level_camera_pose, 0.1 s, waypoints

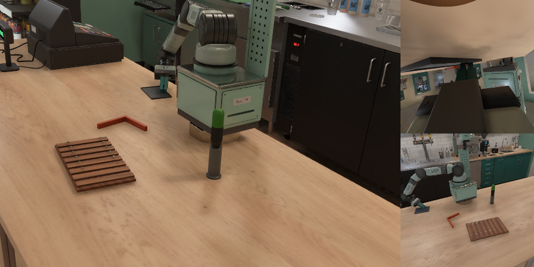R -124 714 2035, 0 53 -85, 100 0 0, 6. Camera 736, 2 41 91, 100 -6 0
R469679759500553415600500500006

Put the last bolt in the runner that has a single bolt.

R469677759499553415600500499000
